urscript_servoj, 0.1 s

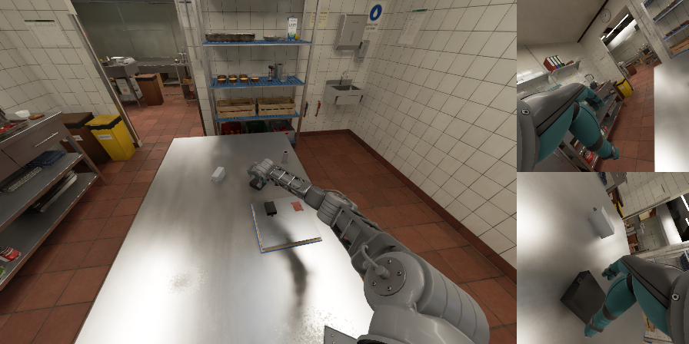R joints 26 54 -15 58 33 -44 -12, 575 -728 817, -5 -50 -87, 100 -9 0, 96, tips 15 -9 124, 24 103 125, 6 103 125, -10 40 66. L joints 25 40 -5 126 44 -70 13, 567 241 1106, 46 -17 -87, -82 30 -50, 82, tips 15 2 124, 24 -95 125, 7 -95 125, -10 -40 66. Torso joints 326. Base. Head -60 40. Camera 202 -74 1500, 38 -66 -65, -87 -49 0
servoj([0.4571, 0.9467, -0.2590, 1.0205, 0.5696, -0.7694, -0.2083]) # right
rq_move(0) # right
set_thumb([0.015, -0.009, 0.124]) # right
set_index([0.024, 0.103, 0.125]) # right
set_middle([0.006, 0.103, 0.125]) # right
set_ring([-0.010, 0.040, 0.066]) # right
servoj([0.4356, 0.6911, -0.0825, 2.1932, 0.7642, -1.2266, 0.2205]) # left
rq_move(36) # left
set_thumb([0.015, 0.002, 0.124]) # left
set_index([0.024, -0.095, 0.125]) # left
set_middle([0.007, -0.095, 0.125]) # left
set_ring([-0.010, -0.040, 0.066]) # left
set_torso([0.326])
set_base([0.000, 0.000, 0.0000])
set_head([-1.0533, 0.7011])

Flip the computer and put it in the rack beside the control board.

servoj([0.4788, 0.9160, -0.2722, 0.9421, 0.5676, -0.7140, -0.2393]) # right
set_thumb([0.015, -0.010, 0.124]) # right
set_index([0.024, 0.103, 0.126]) # right
set_middle([0.007, 0.103, 0.125]) # right
rq_move(37) # left
set_ring([-0.010, -0.041, 0.065]) # left
